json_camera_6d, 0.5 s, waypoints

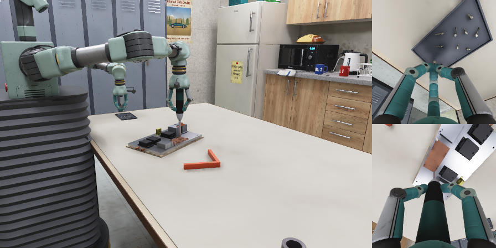R -27 -71 1230, 1 96 29, -82 -16 55, 26, tips 0 -22 145, 19 11 145, -16 10 145. L -400 -92 1727, 0 96 27, 31 26 -91, 0, tips 0 4 145, 4 -1 145, -5 -4 146. Base. Camera 421, 1 -96 -27
{"right": {"position": [-0.027, -0.071, 1.230], "rotation": [-0.577, 0.243, -0.780, -0.817, -0.158, 0.555], "gripper": 0.026, "thumb": [0.000, -0.022, 0.145], "index": [0.019, 0.011, 0.145], "middle": [-0.016, 0.010, 0.145]}, "left": {"position": [-0.400, -0.092, 1.727], "rotation": [0.949, -0.084, 0.303, 0.314, 0.261, -0.913], "gripper": 0.000, "thumb": [0.000, 0.004, 0.145], "index": [0.004, -0.001, 0.145], "middle": [-0.005, -0.004, 0.146]}, "base": [0.000, 0.000, 0.000]}

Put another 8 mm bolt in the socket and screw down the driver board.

{"right": {"position": [-0.027, -0.045, 1.236], "rotation": [-0.576, 0.237, -0.782, -0.817, -0.166, 0.552], "gripper": 0.012, "thumb": [0.000, 0.008, 0.128], "index": [-0.017, -0.009, 0.117], "middle": [0.018, -0.010, 0.117]}, "left": {"position": [-0.397, -0.091, 1.728], "rotation": [0.949, -0.080, 0.304, 0.314, 0.261, -0.913], "gripper": 0.046, "thumb": [0.000, -0.024, 0.123], "index": [-0.030, 0.017, 0.110], "middle": [0.030, 0.017, 0.110]}, "base": [0.000, 0.000, 0.000]}
